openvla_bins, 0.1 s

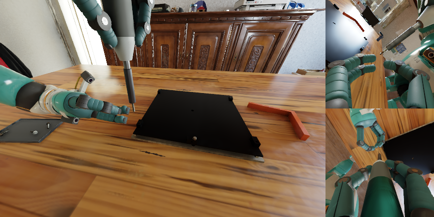R -57 -105 163, 0 83 55, 51 -48 71, 24, tips 0 -22 145, 12 19 146, -12 18 147. L -81 10 239, 97 16 -17, -13 -24 -96, 14, tips 0 16 129, 12 -15 131, -12 -15 130. Base. Camera 1003, 0 -84 -54

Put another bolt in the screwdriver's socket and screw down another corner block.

136 125 132 128 127 127 18 128 128 128 128 128 128 128 128 128 118 125 128 142 126 133 28 128 128 128 128 128 128 128 128 128 128 128 128
